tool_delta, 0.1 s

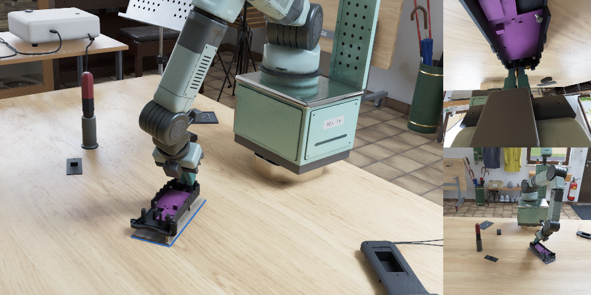R -44 574 1121, 20 81 55, -94 1 33, 9. Camera 1405, 2 40 91, 100 -6 0

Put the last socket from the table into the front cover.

R501500500500500500491
